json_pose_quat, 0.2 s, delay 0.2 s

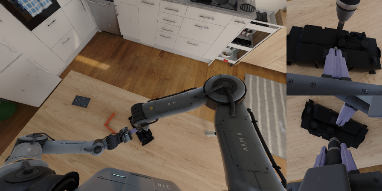R 271 30 182, -2 0 -100, 27 96 0, 30. L 237 72 66, 48 -60 -64, -78 -62 0, 2. Base. Head 10 68. Camera 216 10 862, 37 7 -93, 18 -98 0
{"right": {"position": [0.271, 0.030, 0.182], "rotation": [0.012, -0.137, -0.991, 0.001], "gripper": 0.030}, "left": {"position": [0.237, 0.072, 0.066], "rotation": [0.183, 0.816, -0.392, 0.383], "gripper": 0.002}, "base": [0.000, 0.000, 0.000], "head": [0.176, 1.185]}

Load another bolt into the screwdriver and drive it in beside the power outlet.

{"right": {"position": [0.271, 0.030, 0.178], "rotation": [0.010, -0.137, -0.991, 0.000], "gripper": 0.001}, "left": {"position": [0.237, 0.073, 0.063], "rotation": [0.181, 0.818, -0.393, 0.380], "gripper": 0.003}, "head": [0.179, 1.186]}
